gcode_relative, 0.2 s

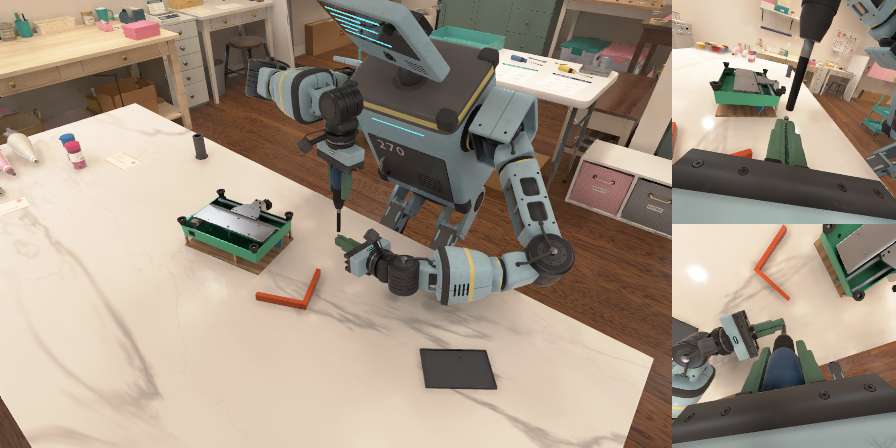R 453 34 262, 1 0 -100, -17 -99 0, 34. L 456 44 114, -14 -98 -14, -99 14 0, 2. Base. Camera 1126 597 827, -61 -52 -60, -65 76 1

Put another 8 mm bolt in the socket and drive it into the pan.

T1 G91 G1 X0.9 Y-0.6 Z-6.2 A0.0 B0.0 C0.0 S0.2
T2 G91 G1 X0.0 Y0.0 Z0.0 A0.0 B0.0 C0.0 S0.4
